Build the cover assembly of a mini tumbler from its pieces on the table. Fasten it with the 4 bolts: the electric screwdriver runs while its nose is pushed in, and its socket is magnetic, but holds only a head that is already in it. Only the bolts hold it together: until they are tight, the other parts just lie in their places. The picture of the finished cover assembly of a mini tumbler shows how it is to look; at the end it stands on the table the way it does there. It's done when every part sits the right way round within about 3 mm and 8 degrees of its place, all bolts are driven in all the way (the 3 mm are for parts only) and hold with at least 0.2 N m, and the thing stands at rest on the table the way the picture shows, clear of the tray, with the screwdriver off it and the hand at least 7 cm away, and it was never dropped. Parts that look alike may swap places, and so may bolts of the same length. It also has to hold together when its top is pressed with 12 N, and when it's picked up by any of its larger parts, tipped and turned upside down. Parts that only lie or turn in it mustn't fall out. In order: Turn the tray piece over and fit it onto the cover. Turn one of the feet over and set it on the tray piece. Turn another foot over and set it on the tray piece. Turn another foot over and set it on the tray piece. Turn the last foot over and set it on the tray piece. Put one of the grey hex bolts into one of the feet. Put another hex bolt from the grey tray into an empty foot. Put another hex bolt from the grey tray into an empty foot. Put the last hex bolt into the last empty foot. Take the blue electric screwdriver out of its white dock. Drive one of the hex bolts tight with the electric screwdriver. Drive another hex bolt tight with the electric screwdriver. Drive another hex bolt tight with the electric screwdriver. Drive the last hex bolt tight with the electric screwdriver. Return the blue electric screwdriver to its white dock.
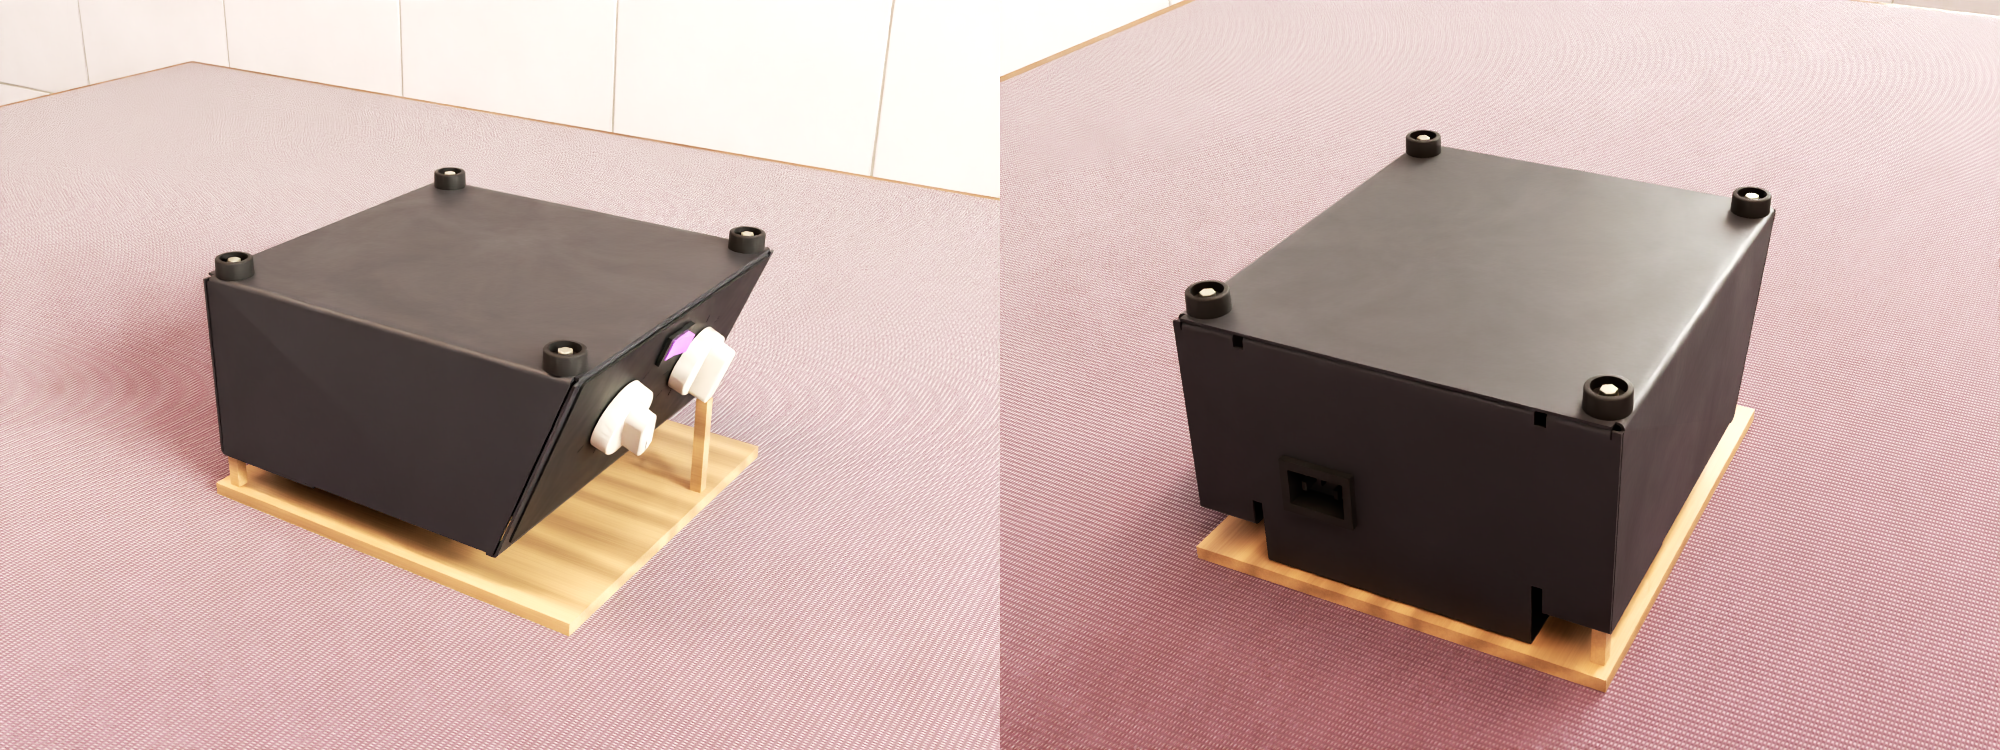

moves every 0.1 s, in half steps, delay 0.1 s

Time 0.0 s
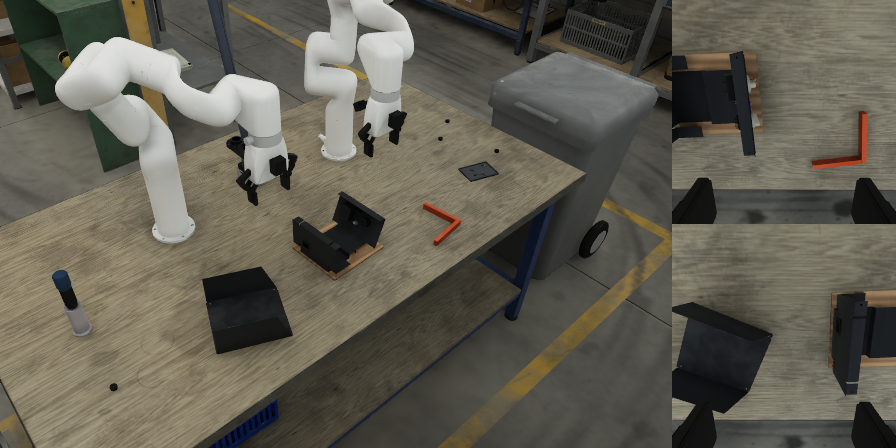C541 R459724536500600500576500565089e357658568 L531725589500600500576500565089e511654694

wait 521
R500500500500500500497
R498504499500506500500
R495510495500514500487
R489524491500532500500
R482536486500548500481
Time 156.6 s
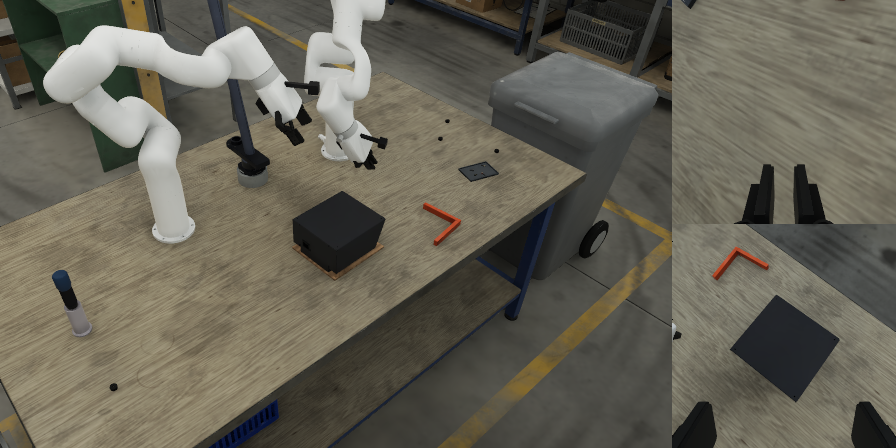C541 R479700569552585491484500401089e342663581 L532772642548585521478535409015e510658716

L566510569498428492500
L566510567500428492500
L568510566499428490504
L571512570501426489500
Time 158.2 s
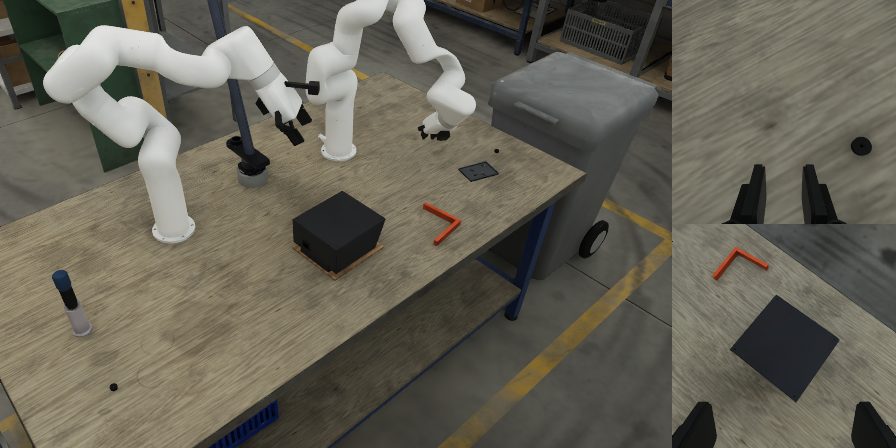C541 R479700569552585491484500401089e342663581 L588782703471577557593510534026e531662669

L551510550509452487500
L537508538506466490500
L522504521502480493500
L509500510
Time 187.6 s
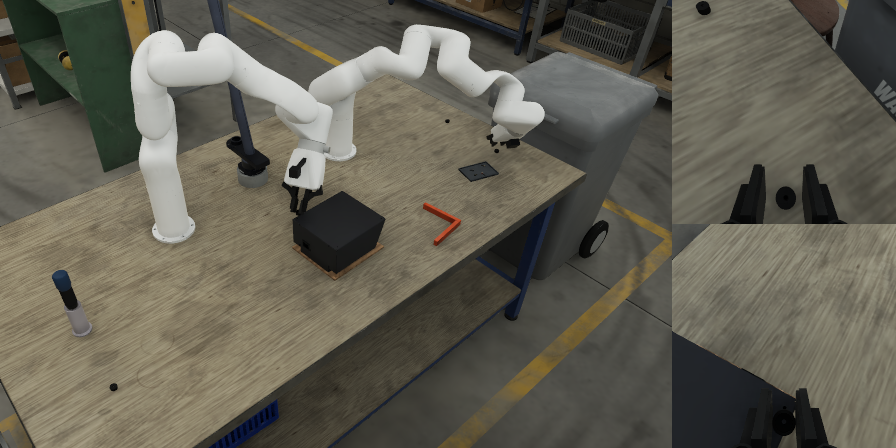C541 R473760564479577439406500533016e397656586 L646785693489577563599499517026e557690654

R495510491 L503526495
R499508498 L503520497
R501508502 L502512501
L500508500
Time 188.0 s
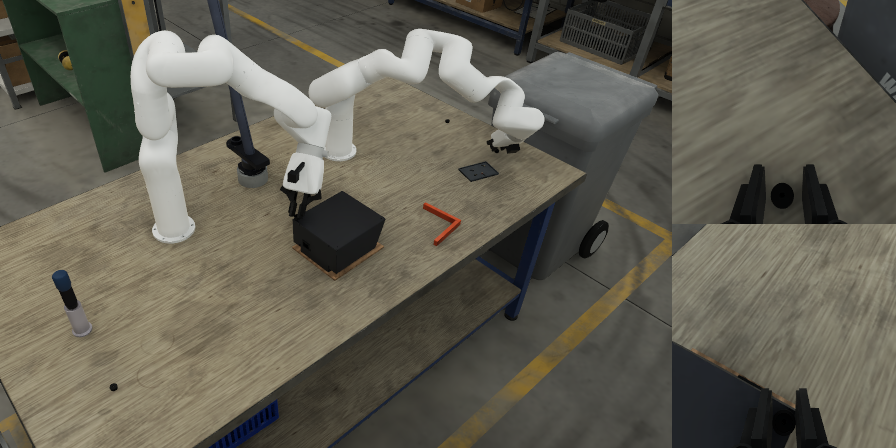C541 R473762563479577439406500533016e397656585 L646790693490577563599499517026e558693654

hold
R500502500
R500502500500500500515 L500500500500500500486
R500502500500500500507
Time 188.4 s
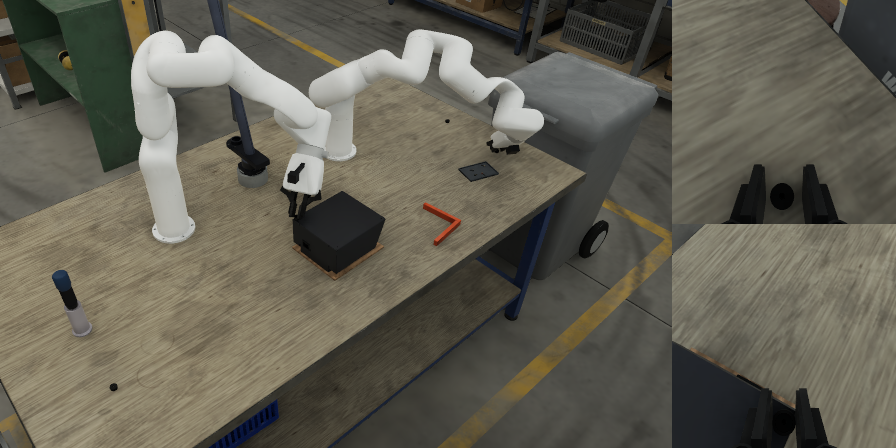C541 R473762563479577439406500533016e397656585 L646790693489577563599499517026e558693654

hold
hold
hold
L498500501500500500494
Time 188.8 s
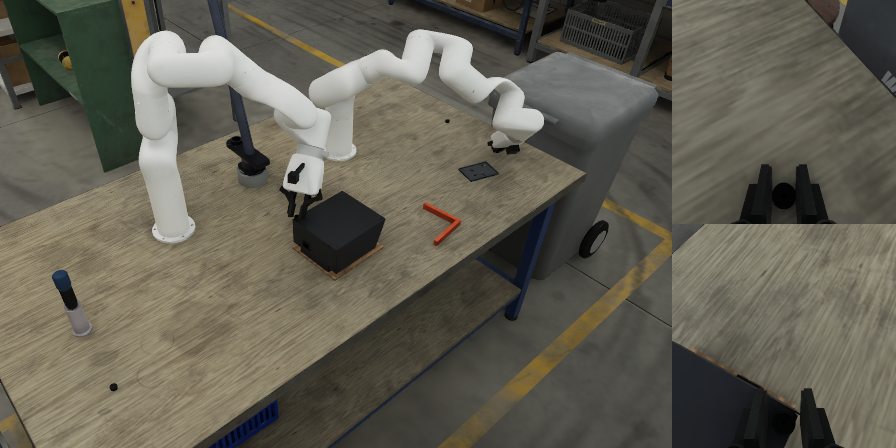C541 R473762563479577439406500533023e398656586 L646790693489577563599499517016e558693654

hold
L500500500500500500494
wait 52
R500496500 L498496501
R500488500 L498488501
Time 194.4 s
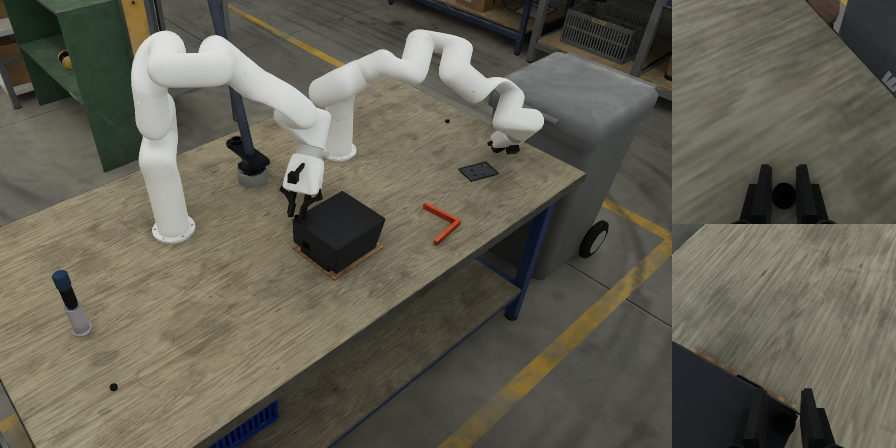C541 R473762563479577439406500533023e397656585 L646790693489577563599500517016e558693654

R505476503504502499500 L492478494501500502500
R512466507511504495500 L481468484500498506500
R525462510524508489500 L460462467497496513500
R541460514539514483504 L442458454497492519500
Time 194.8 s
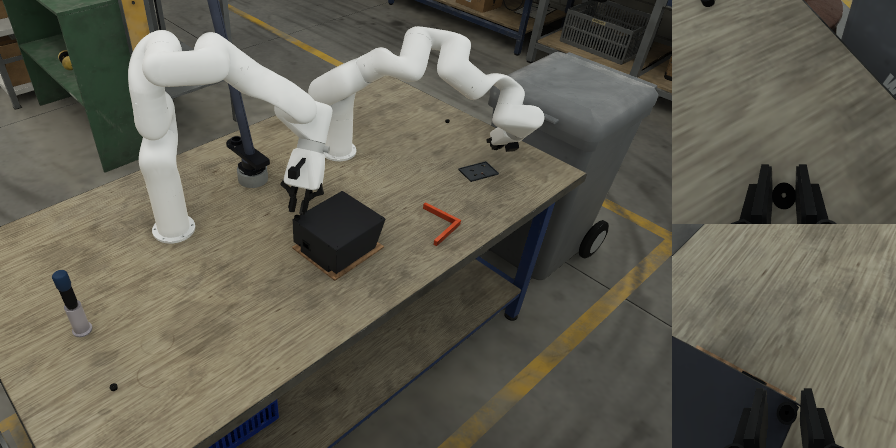C541 R475756565480582446406501535023e394655585 L642784690486577563598503518016e555689653

R552464517551520476500 L424460442495490526500
R560466523560522469500 L417464431494490531500
R562468522563524464500 L417464431494490533500
R565464524564524460500 L415468430494488533500
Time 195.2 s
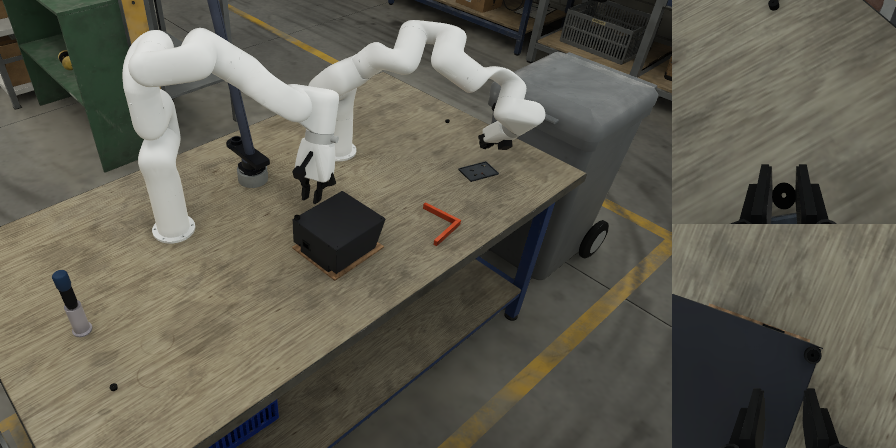C541 R486749569492598484413501549027e390654582 L627776677468575558595522523016e551685653

R566460523565524457500 L411466431492488533500
R565456524562524454500 L411462433491488534500
R564458522560524453503 L409462434490488532500
R566458523559526449500 L407464432490488532500
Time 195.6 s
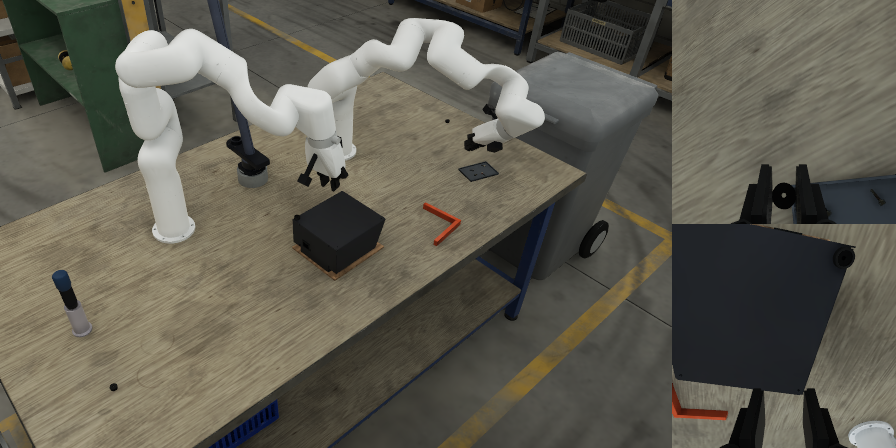C541 R500740575522594526422501563027e386654581 L609769662448570550586543528016e548682652

R562464521551524451500 L409464432490488532500
R557466518545522452500 L410464429490488532500
R542474511535518461495 L412462429488488532500
R529484507524514473500 L416462428488490532500
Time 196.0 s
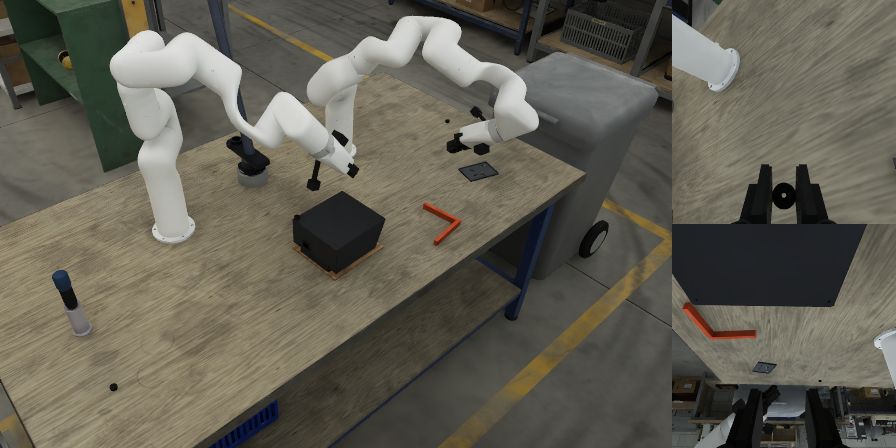C541 R511733579552571547432500574030e385654580 L591761648432561540573562529016e545680652

R516492506512508484500 L415462432488488530500
L410462427488488530500
L410462429486488531500
L413468431486490531500
